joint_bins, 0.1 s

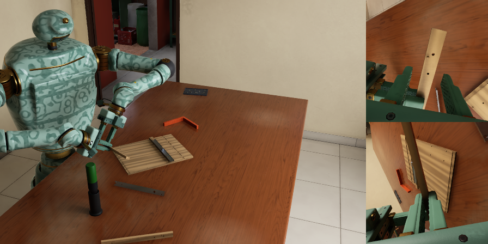R joints 85 44 -91 113 114 -39 63, 450 -8 146, 0 82 -57, 0 -57 -82, 8. L joints 95 37 -94 123 101 -60 101, 402 5 153, 0 -57 -82, 0 82 -57, 46. Torso joints 258. Base. Camera 1594 -774 937, -62 65 -45, 72 69 1

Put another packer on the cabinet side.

128 128 128 128 128 128 128 0 128 128 128 128 128 128 128 106 128 128 128 128
